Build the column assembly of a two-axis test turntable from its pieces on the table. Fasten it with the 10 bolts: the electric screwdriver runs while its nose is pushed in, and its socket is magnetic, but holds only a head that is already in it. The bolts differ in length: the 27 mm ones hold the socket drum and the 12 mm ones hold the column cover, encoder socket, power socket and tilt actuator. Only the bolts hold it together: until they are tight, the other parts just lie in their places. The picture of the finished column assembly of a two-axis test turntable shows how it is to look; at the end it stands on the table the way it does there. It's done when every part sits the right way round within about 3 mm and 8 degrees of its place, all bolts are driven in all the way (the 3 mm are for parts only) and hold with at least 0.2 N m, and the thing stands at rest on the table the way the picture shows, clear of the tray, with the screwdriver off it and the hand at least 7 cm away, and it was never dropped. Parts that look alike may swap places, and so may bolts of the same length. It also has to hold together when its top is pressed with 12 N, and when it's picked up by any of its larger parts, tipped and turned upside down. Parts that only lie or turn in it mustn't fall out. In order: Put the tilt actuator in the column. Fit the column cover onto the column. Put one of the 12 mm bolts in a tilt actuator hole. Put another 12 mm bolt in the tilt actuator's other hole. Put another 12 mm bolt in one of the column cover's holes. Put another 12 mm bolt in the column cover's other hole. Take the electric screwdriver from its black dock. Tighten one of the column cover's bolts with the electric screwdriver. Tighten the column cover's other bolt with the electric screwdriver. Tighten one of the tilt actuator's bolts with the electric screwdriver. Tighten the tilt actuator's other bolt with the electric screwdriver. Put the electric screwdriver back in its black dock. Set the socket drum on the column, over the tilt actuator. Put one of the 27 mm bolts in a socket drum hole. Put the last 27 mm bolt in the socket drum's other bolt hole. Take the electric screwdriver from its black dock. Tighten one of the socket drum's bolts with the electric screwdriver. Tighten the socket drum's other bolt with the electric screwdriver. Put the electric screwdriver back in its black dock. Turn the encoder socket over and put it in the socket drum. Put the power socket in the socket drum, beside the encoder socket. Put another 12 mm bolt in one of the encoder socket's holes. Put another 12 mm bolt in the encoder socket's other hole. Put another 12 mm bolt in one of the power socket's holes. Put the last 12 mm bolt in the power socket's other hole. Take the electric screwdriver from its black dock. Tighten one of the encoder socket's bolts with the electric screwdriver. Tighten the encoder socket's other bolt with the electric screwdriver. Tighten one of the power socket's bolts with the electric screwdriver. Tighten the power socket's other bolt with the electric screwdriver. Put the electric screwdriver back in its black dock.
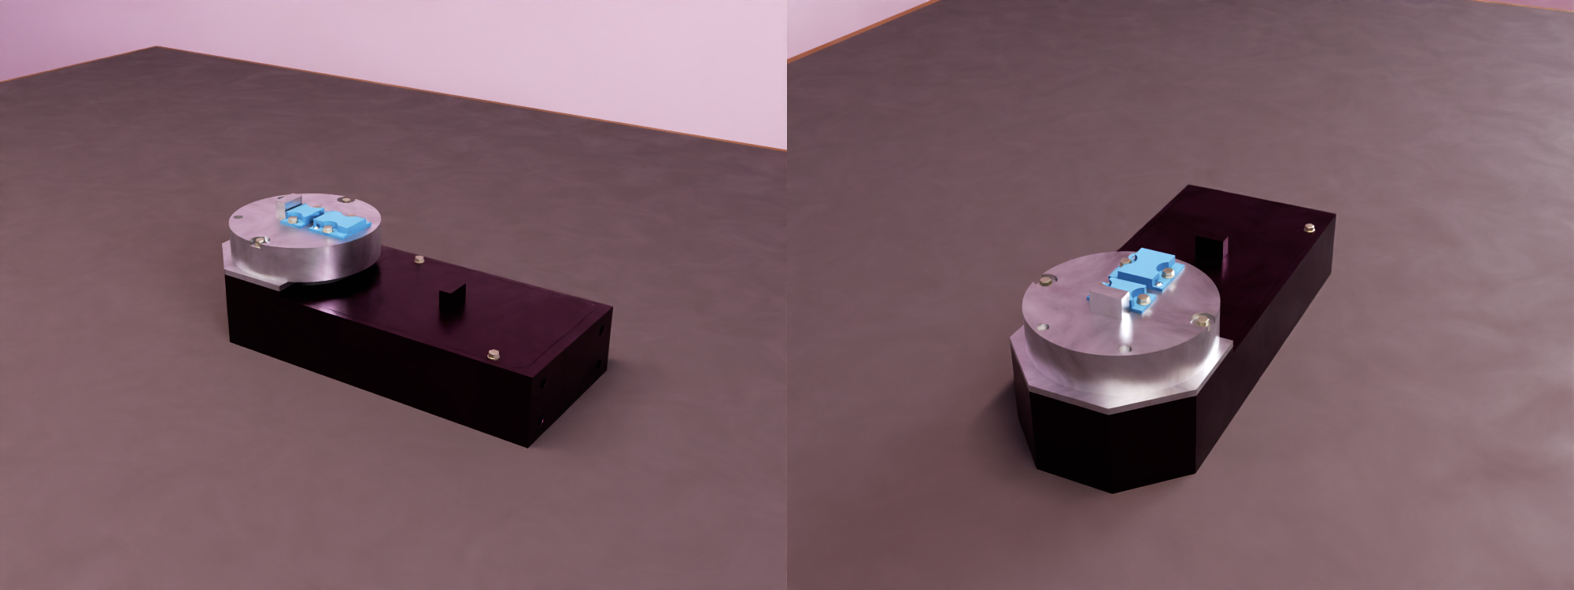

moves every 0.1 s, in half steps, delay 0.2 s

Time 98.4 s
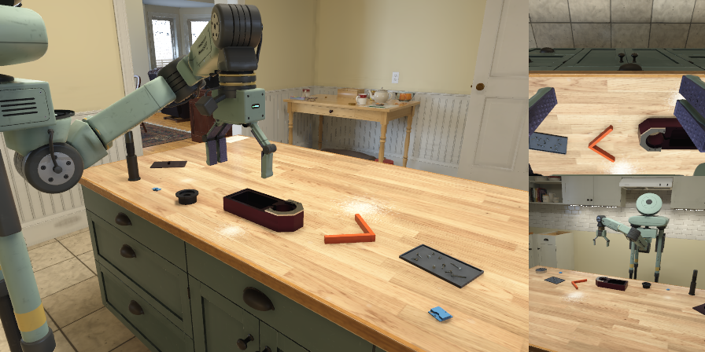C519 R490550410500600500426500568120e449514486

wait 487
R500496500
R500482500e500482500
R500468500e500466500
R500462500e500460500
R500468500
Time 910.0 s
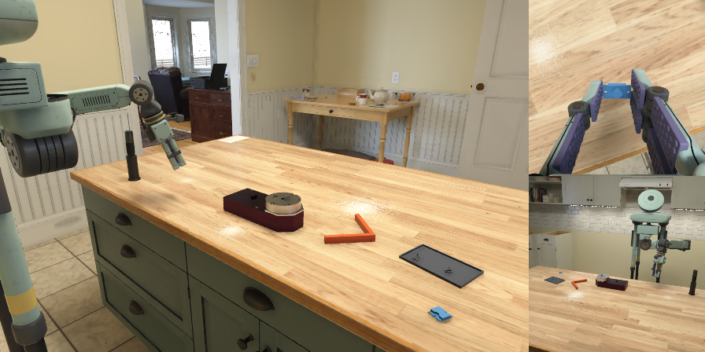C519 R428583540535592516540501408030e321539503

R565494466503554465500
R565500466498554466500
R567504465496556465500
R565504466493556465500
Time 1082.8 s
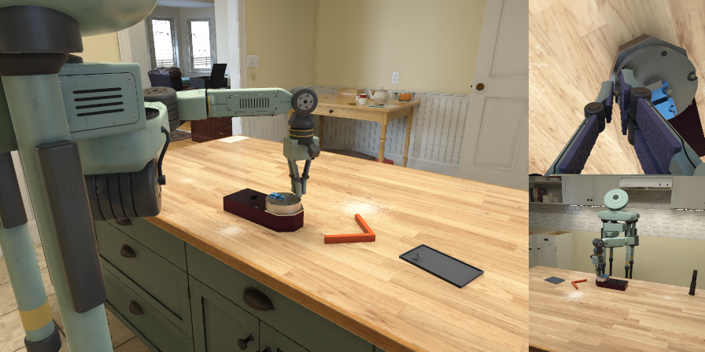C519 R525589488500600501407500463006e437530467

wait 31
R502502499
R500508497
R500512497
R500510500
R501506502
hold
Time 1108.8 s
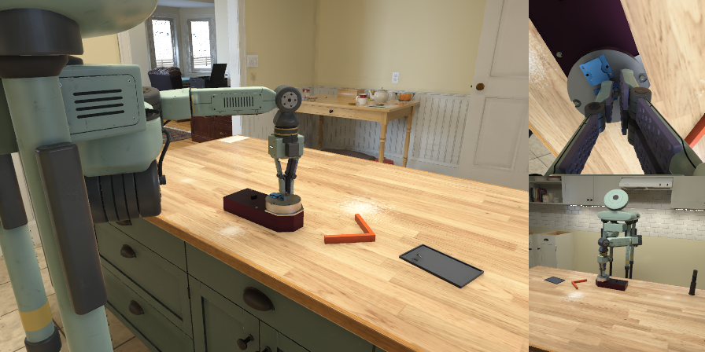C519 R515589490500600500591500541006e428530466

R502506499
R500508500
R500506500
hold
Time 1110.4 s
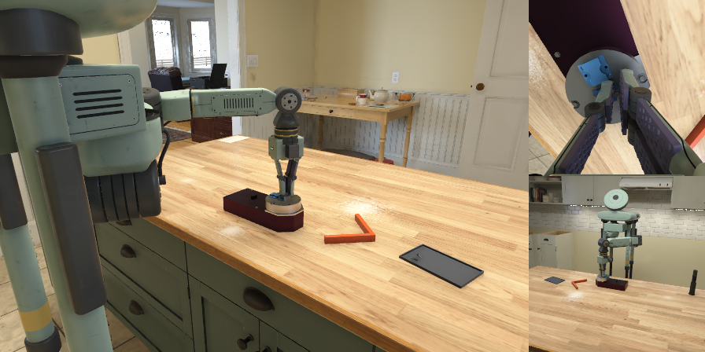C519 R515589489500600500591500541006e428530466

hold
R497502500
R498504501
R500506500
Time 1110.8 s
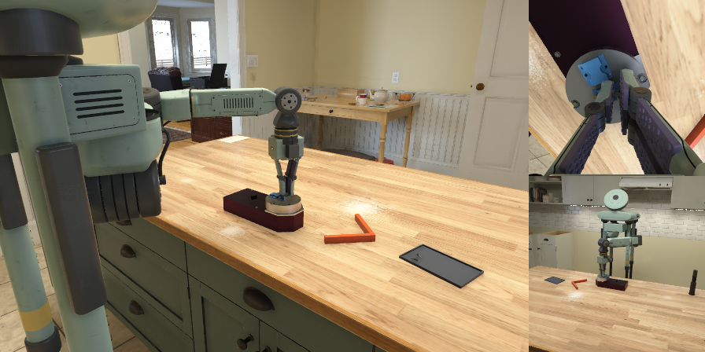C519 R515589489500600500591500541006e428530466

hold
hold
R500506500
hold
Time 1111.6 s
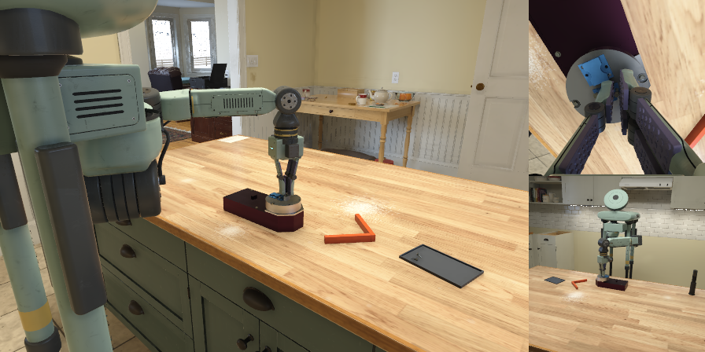C519 R515589489500600500591500541006e428530466

hold
hold
R500502500
R498496501
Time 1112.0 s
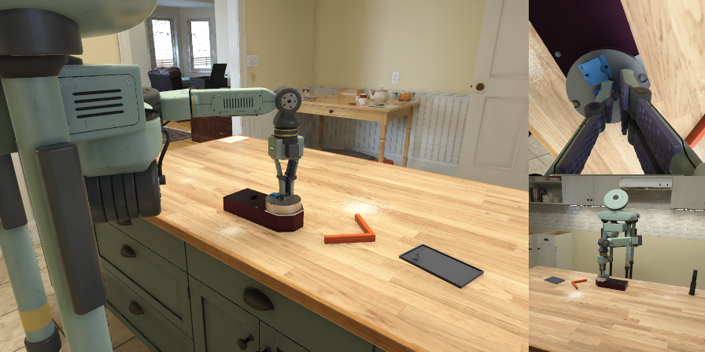C519 R515589489500600500591500541006e428530466

R498492501
R500488500
hold
hold
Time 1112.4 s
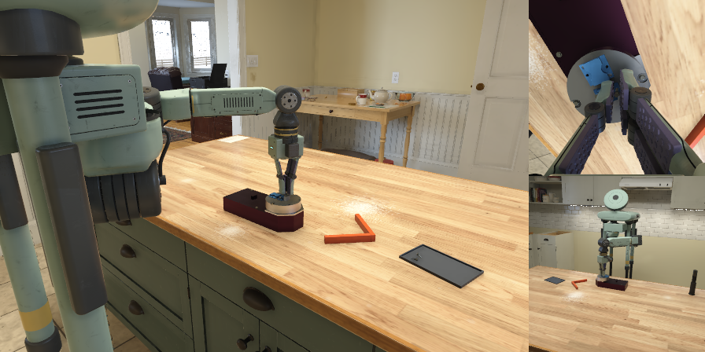C519 R515588489500600500591500541006e428529466

hold
hold
hold
hold
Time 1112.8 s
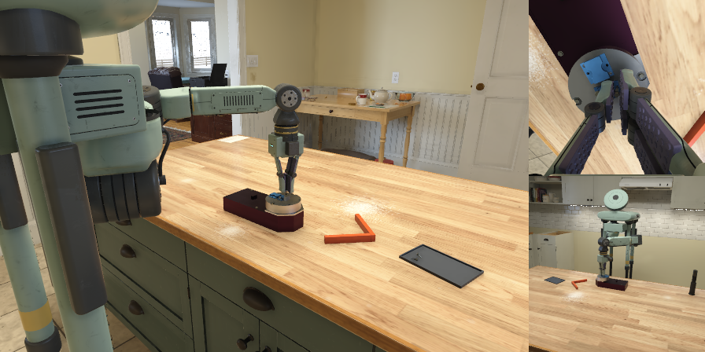C519 R515587489500600500591500541006e428529466

hold
hold
hold
hold
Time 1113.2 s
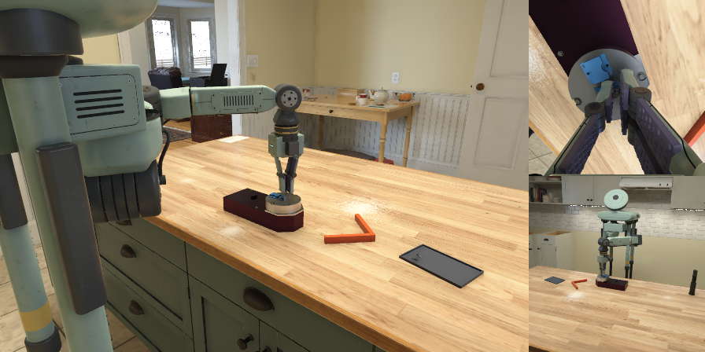C519 R515587489500600500591500541006e428529466

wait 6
R500502500
R500504500
R500506500
R500506500
R500506500
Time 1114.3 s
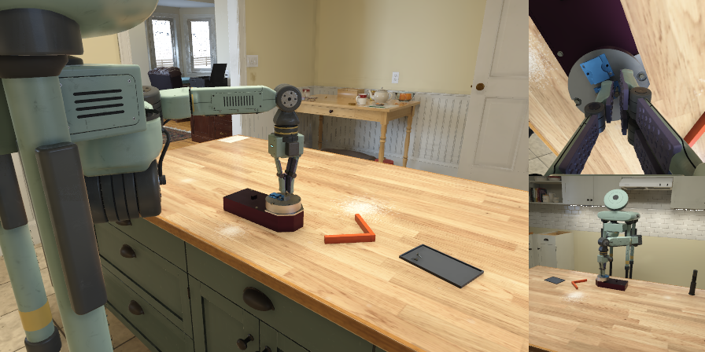C519 R515588489500600500591500541006e428529466

R500506500
R500506500
R500506500
hold
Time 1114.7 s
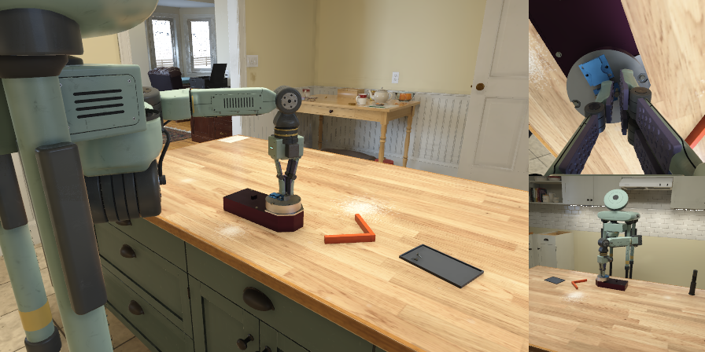C519 R515589489500600500591500541006e428530466

hold
hold
hold
hold
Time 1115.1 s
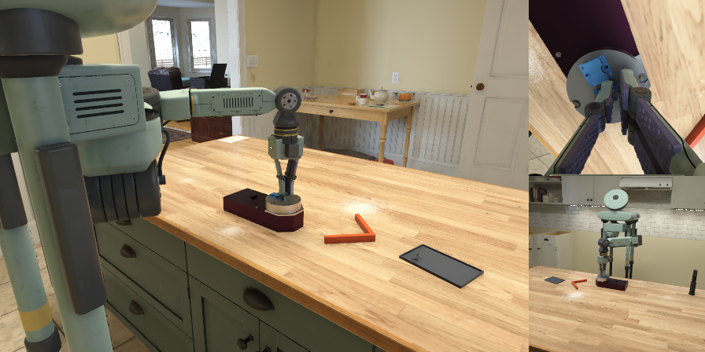C519 R515589489500600500591500541006e428530466

hold
hold
hold
R500504500
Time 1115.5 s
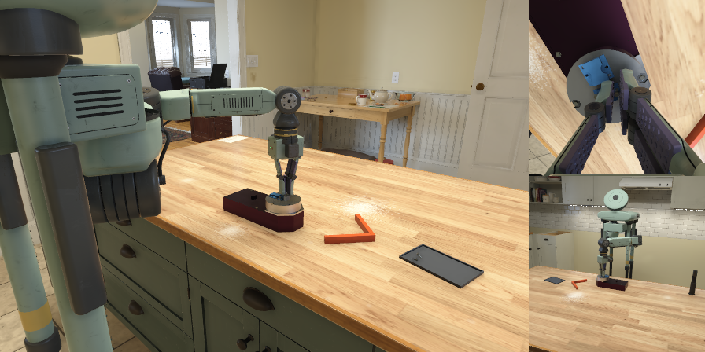C519 R515589489500600500591500541006e428530466

R500502500
hold
hold
R502502499
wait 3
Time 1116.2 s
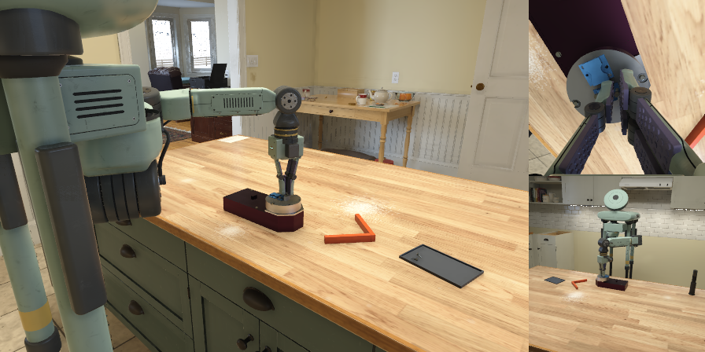C519 R515589489500600500591500541006e428530466

R500502500
R498504501
hold
R498506501
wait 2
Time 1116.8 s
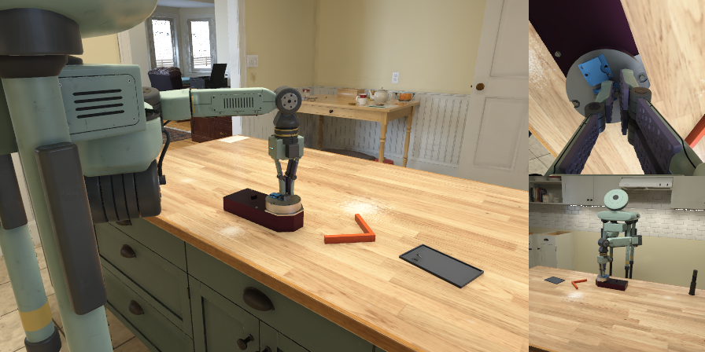C519 R515589489500600500591500541006e428530466

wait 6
R498502501
R498496501
R498492501
R500490500
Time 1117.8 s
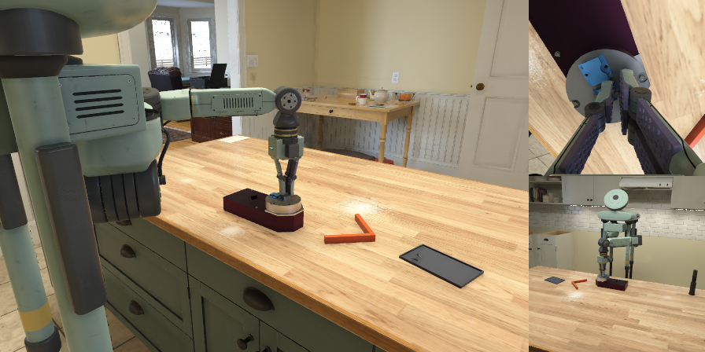C519 R515589489500600500591500541006e428530466

hold
R500498500
hold
hold
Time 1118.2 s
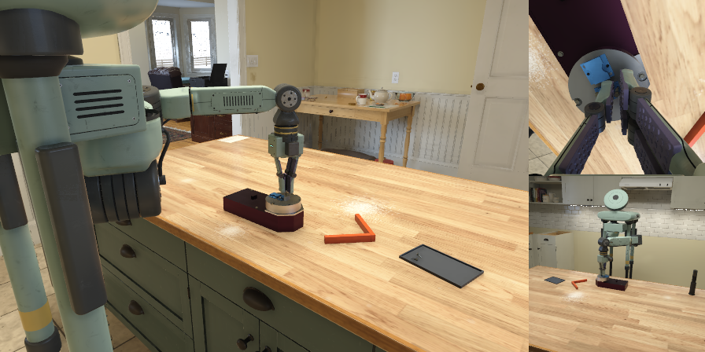C519 R515587489500600500591500541006e428529466

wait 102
R500500500500496500500
R500500500500482500500
R499502498500472500500
R499504498500468500500
R500504500500472500500
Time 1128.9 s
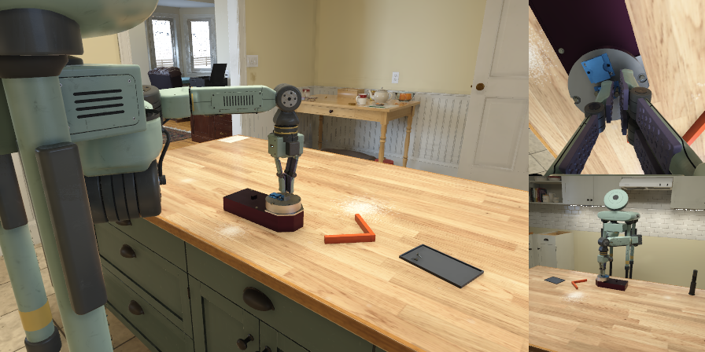C519 R515587489500600500588500548006e428529466

R500502500500484500500
hold
hold
hold
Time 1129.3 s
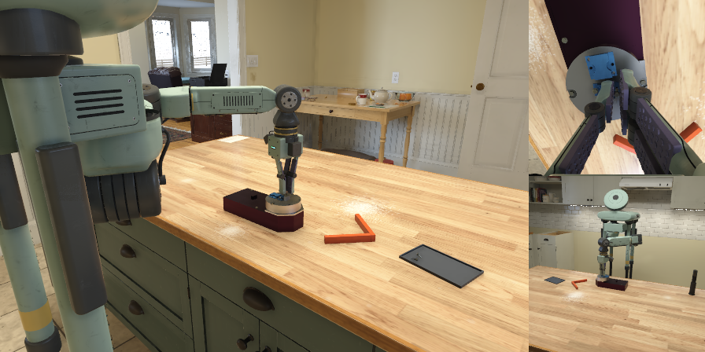C519 R515588489500600500579500561006e428528465

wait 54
R500502500
hold
R500504500
R500504500
R500504500
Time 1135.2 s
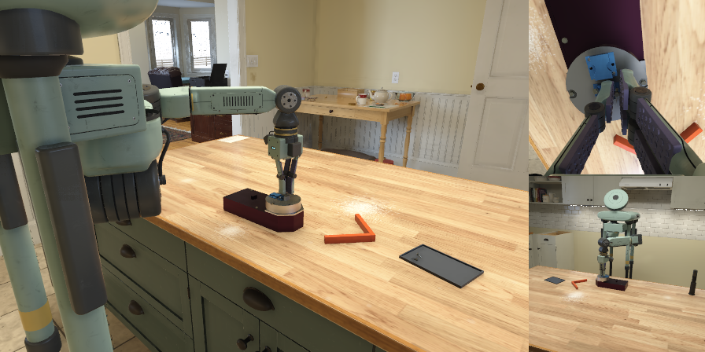C519 R515588489500600500579500561006e427528465

hold
hold
hold
R498502501
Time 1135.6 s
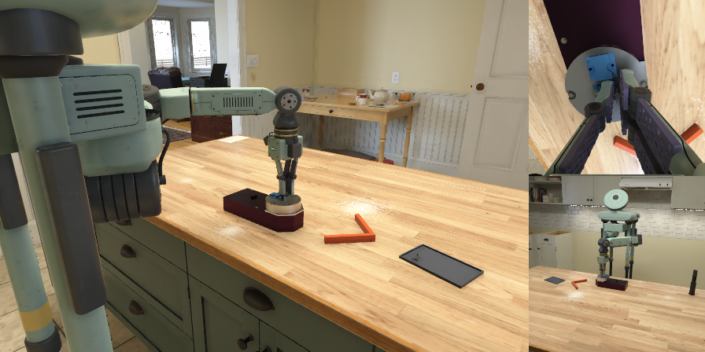C519 R515589489500600500579500561006e427529466

hold
R498500501
hold
hold
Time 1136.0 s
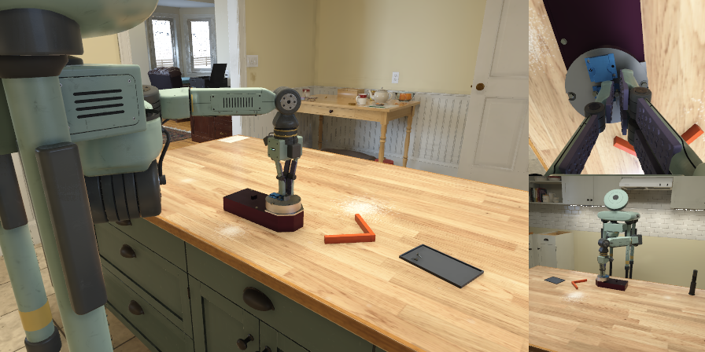C519 R514589489500600500579500561006e427529466

hold
hold
hold
hold
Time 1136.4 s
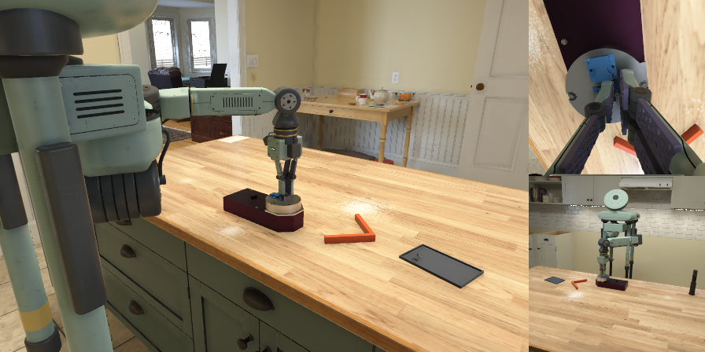C519 R514589489500600500579500561006e427529465

hold
R500502500
hold
R502502499
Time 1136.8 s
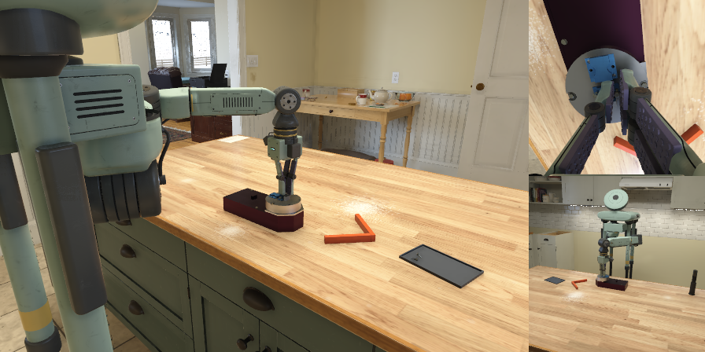C519 R514589489500600500579500561006e427529465

R502502499
hold
hold
hold
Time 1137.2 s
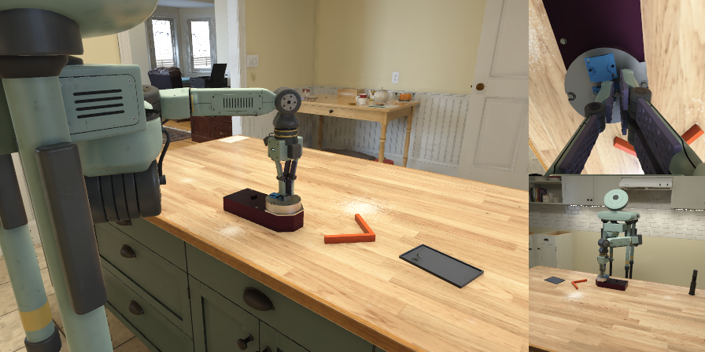C519 R515590489500600500579500561006e427529466

hold
hold
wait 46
R500500500500500500515
R500500500500500500505
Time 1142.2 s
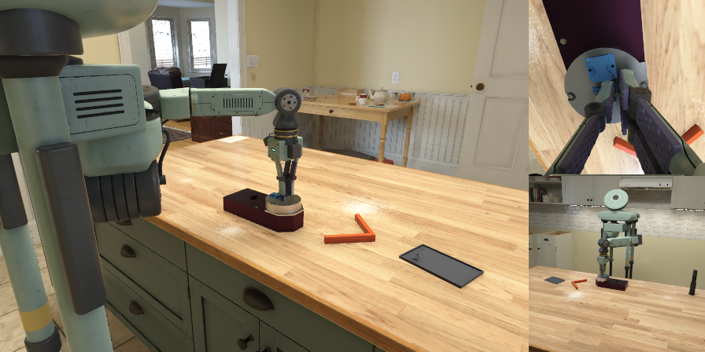C519 R515590489500600500579500561006e427529466

hold
hold
R500496500
R500490500
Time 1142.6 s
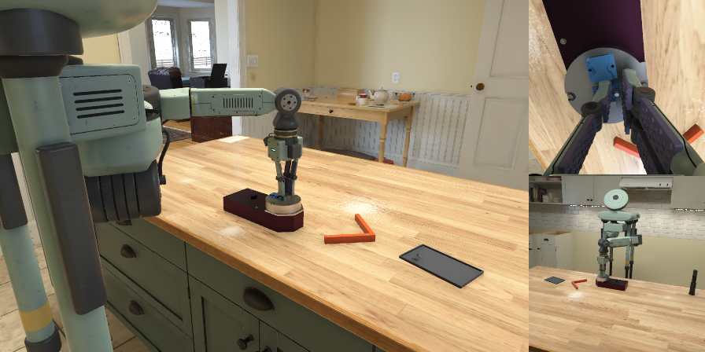C519 R515590489500600500579500561011e427529466

R502484499
R503480498
R514476492500502500529
R531474481500506500500
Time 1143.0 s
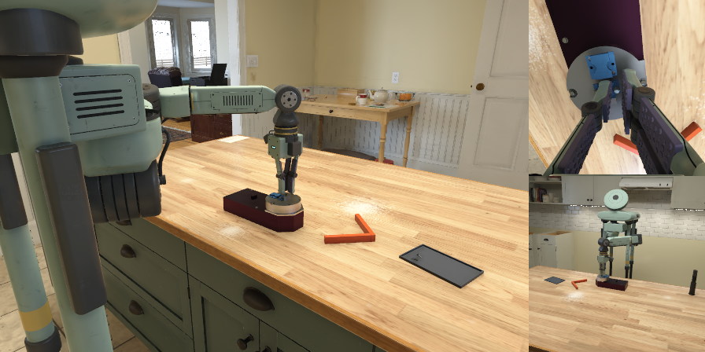C519 R515587489500600500579500561011e427528465

R548474470500510500500
R563472460500514500500
R575470453500516500500
R583472447500518500500
